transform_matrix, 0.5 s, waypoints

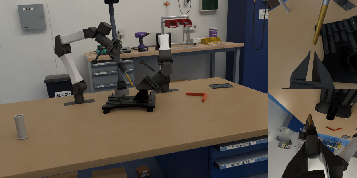R 285 -54 1044, 52 64 -57, -84 26 -48, 37. L 396 23 901, -8 -75 -66, -80 44 -40, 12. Camera 1686 -300 1251, -94 22 -26, 24 97 -6
right matrix: 0.160 -0.837 0.523 0.285 -0.726 0.259 0.637 -0.054 -0.668 -0.482 -0.567 1.044; gripper: 0.037
left matrix: -0.590 -0.803 -0.084 0.396 -0.495 0.442 -0.748 0.023 0.637 -0.400 -0.659 0.901; gripper: 0.012

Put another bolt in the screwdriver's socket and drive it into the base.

right matrix: -0.281 -0.901 0.329 0.227 -0.781 0.414 0.468 -0.074 -0.558 -0.125 -0.820 1.015; gripper: 0.027
left matrix: -0.675 -0.735 0.064 0.453 -0.562 0.457 -0.689 0.106 0.477 -0.501 -0.722 0.873
